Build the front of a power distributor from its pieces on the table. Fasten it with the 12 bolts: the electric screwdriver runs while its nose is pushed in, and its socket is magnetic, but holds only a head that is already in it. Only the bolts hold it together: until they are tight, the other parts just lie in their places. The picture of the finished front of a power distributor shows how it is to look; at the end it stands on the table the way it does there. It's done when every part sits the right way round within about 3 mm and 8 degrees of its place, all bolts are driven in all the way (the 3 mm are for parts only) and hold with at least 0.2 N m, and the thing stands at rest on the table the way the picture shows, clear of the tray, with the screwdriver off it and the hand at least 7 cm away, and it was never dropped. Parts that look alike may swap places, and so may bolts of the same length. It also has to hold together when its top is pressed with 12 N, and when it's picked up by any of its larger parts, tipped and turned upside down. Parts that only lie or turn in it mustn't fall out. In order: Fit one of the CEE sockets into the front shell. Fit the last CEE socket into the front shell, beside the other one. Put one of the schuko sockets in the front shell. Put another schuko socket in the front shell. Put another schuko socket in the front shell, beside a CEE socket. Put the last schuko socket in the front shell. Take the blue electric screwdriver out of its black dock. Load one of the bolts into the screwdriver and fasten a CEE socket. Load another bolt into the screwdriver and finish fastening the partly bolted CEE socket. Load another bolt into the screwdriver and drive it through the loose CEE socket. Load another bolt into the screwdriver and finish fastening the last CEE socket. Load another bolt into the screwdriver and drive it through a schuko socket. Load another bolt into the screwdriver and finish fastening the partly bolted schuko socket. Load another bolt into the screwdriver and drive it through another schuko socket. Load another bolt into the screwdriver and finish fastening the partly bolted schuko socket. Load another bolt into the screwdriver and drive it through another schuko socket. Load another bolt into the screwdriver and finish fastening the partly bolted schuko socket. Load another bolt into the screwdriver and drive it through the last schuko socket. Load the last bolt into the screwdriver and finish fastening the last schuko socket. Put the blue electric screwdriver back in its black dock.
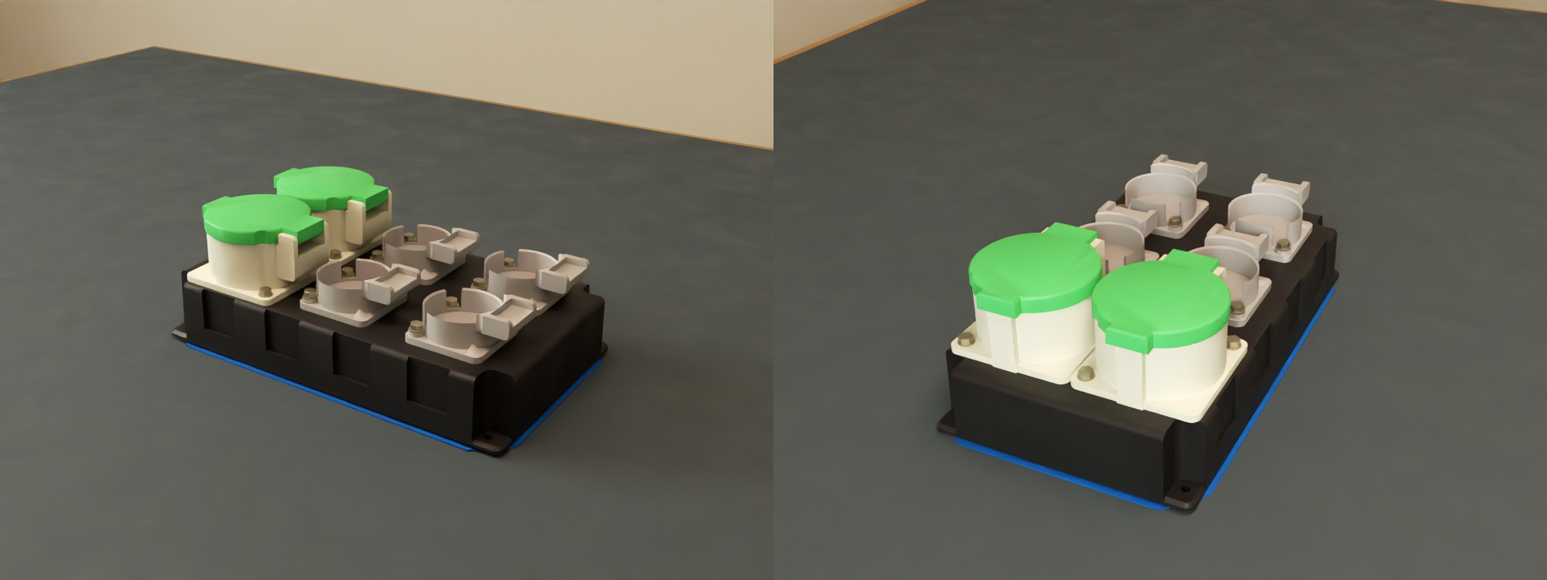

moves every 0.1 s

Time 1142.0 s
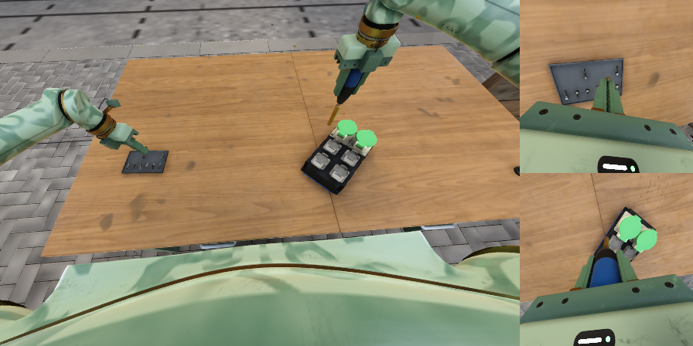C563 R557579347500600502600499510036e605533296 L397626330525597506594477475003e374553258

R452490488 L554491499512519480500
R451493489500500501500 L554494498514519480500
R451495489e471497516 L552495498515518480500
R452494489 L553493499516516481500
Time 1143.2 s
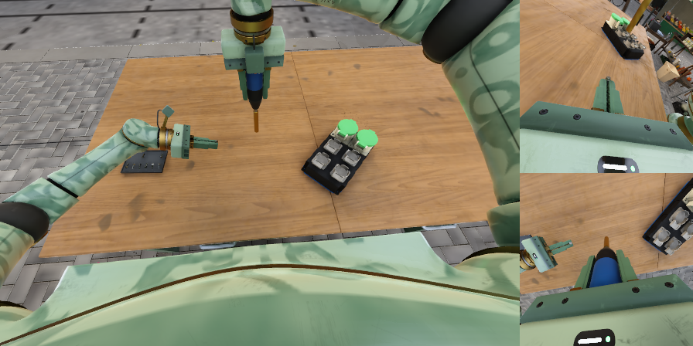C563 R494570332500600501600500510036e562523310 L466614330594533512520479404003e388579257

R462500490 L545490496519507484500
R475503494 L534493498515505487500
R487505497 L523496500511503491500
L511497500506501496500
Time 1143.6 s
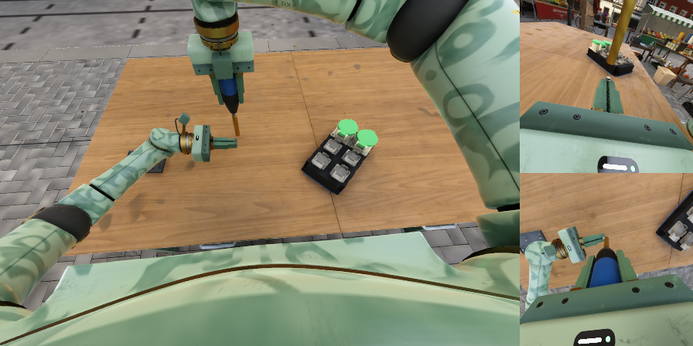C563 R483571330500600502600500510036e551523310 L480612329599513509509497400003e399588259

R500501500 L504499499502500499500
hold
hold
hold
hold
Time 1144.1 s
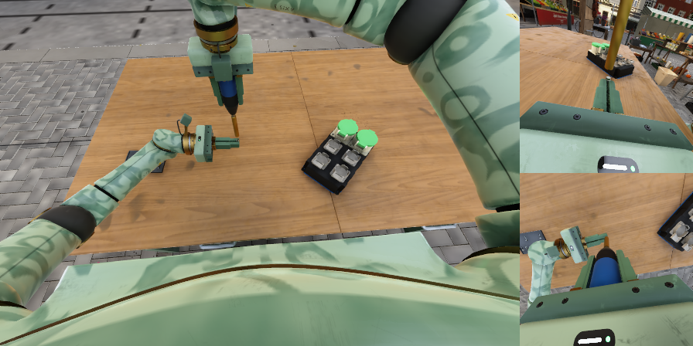C563 R482572330499600502600501510036e551523310 L482611329599510509509500400003e400588259

L500499500
hold
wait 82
R500501498
R501504497
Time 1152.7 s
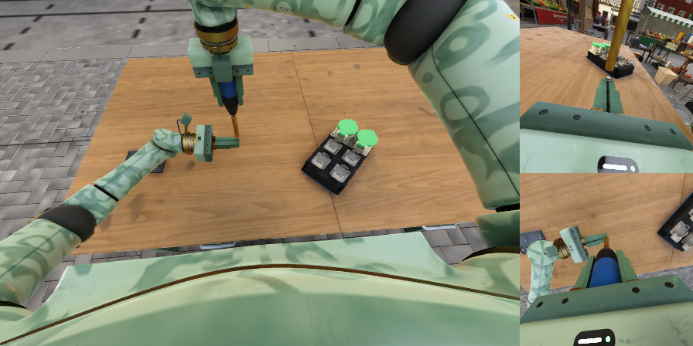C563 R482573330499600502600501510036e551523310 L482611330599511509509500400003e400588259

R501506497
R501507498
R500506499
R499505499
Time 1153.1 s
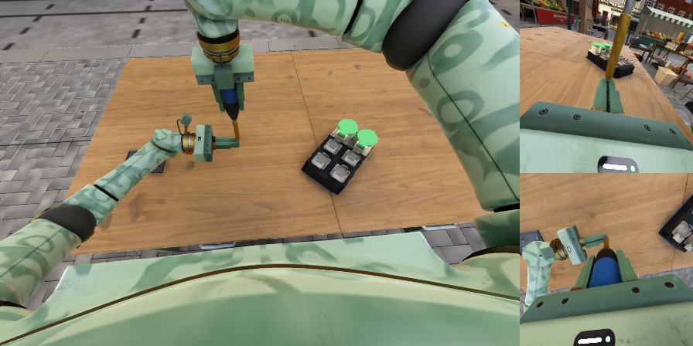C563 R482576329499600502600501510036e552525310 L482611330599511509509500400003e400588259

R499504499
R500505498
R501506498500500501500
R501506498
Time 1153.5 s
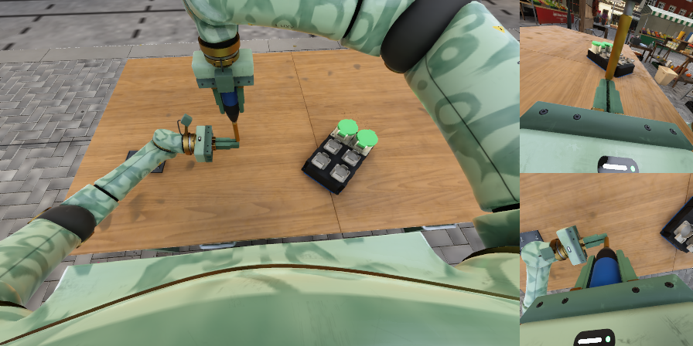C563 R482577329499600502600501510036e552526310 L482612329599511509509500400003e400588259

R501505499
hold
hold
hold
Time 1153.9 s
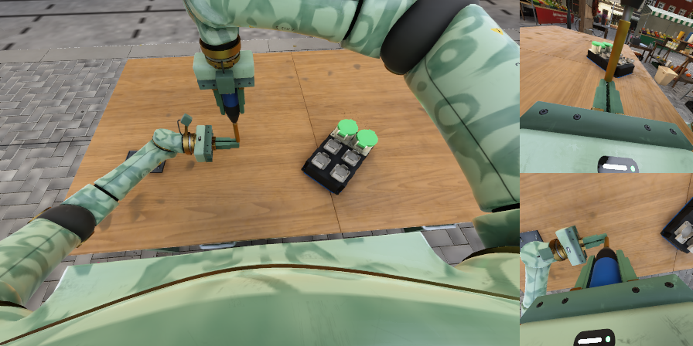C563 R482578329499600502600501510036e552527310 L482612330599511509509500400003e400588259

hold
hold
L501497499
hold
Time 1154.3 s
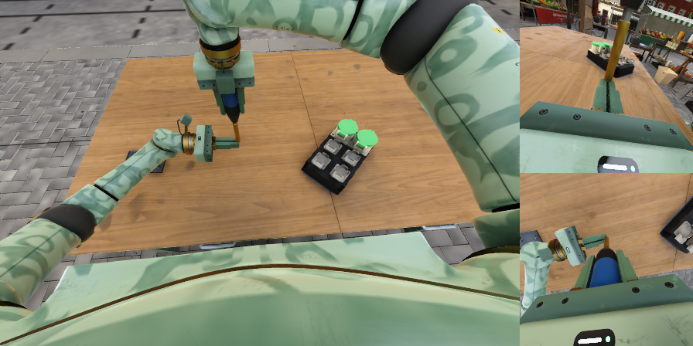C563 R482578329499600502600501510036e552527310 L482612329599511509509500400003e400588259

R500500499
R500497499
R499496500
hold
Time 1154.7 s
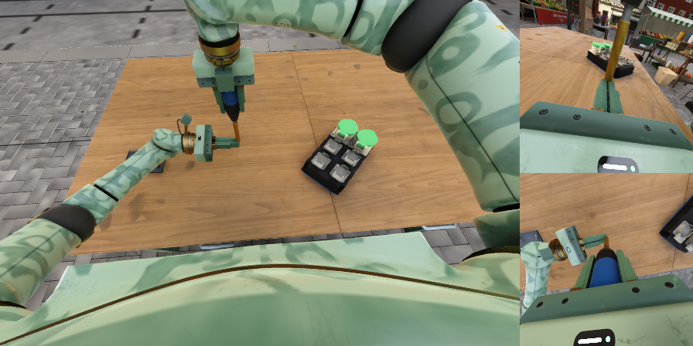C563 R482577329499600501600501510036e552526310 L482611330599511509509500400002e400588259

R499499499
hold
hold
hold
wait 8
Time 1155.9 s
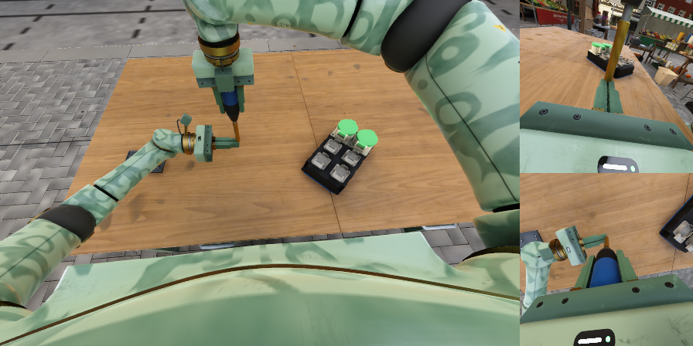C563 R482577329499600501600501510036e552526310 L482611329599511509509500400002e400588259

hold
hold
hold
hold
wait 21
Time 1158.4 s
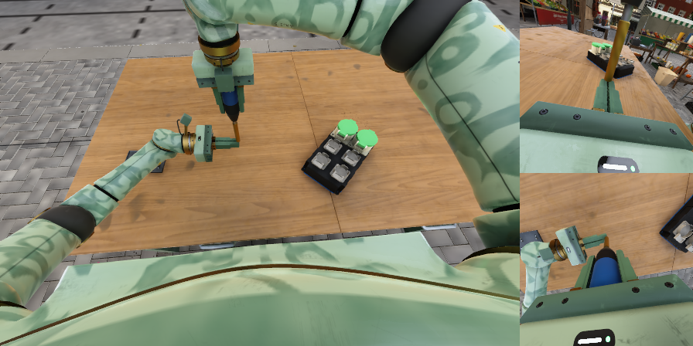C563 R482577329499600501600501510036e552526310 L482611329599511509509500400002e400588259

hold
hold
hold
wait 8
L500500500500500500514
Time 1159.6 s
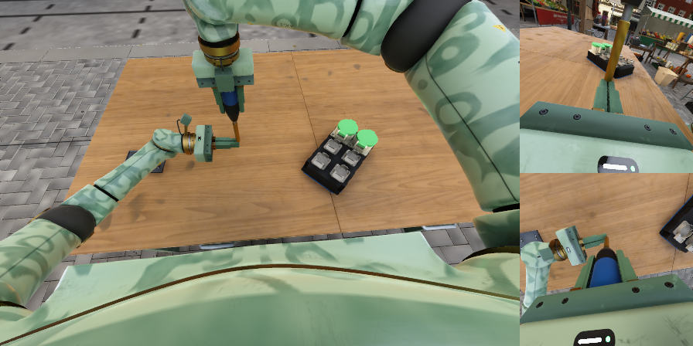C563 R482577329499600501600501510036e552526310 L482611329599511509509500400002e400588259

hold
hold
L501499499
hold
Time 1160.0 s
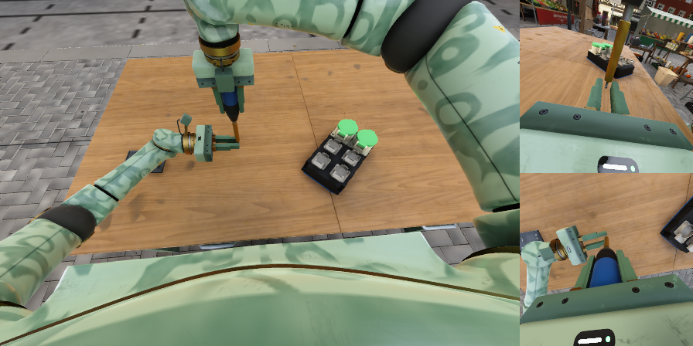C563 R482577329499600502600501510036e552526310 L482611330599511509509500400016e400588259

hold
hold
hold
R501497499 L498499499
R504493500 L494499499
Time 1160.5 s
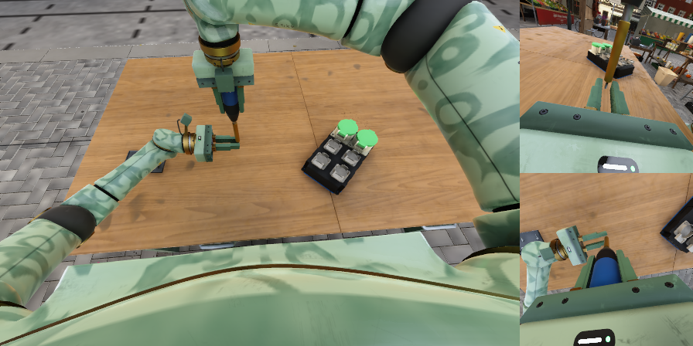C563 R482577329499600502600501510036e552526310 L482611329599511509509500400016e400588259

R509488501e508497500 L488498499499500501500
R521485503 L478499498496499503500
R534486506 L470500497492498507500
R544491509 L464504497485496512500
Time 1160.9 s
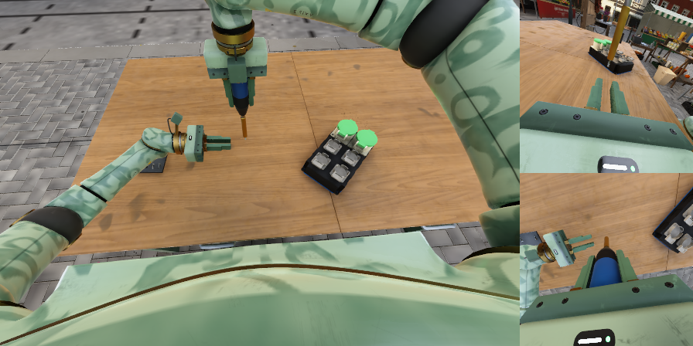C563 R488573330498600502600501510036e560525311 L475612329599514510510496401016e394585257

R551497510 L461506497480494516500
R553500509 L461507496478491518500
R553501509e545508491 L461508496478489519500
R554501510500500500500 L461509495478487519500
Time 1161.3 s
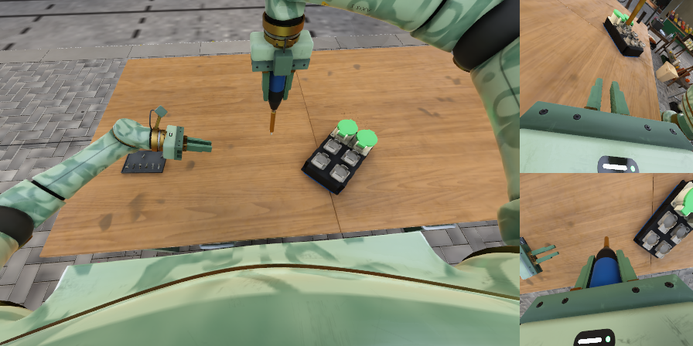C563 R509572334498600502600502510036e579526308 L459614327591539512525472407016e382573254

R555503511 L460509495479485519497
R555504512 L460509495479484520507
R553503512 L461508496480483520497
R553502511 L461508496481482520500
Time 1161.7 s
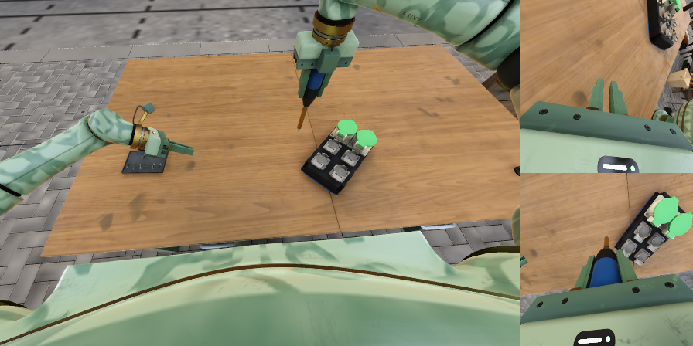C563 R534574340498600502599502510036e595530302 L440619325570570515557457430009e374563253

R554502510500500500500 L461508495482482520500
R555501511e529509481 L461507495483481520500
R555501512 L461507495484480520500
R554501511 L461506494485479520500
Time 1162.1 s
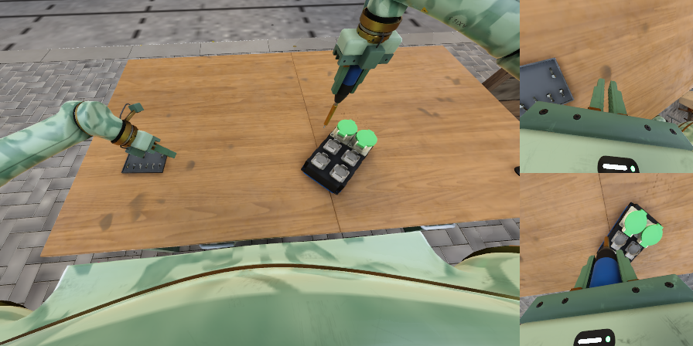C563 R557576345497600502599503510036e608533294 L423621323543589511584464461009e372555253

R553501510 L460505493486479520500
R552502510500500500500 L459506493488478521500
R548504510 L463508494491479520500
R541508509 L470512496494482517500
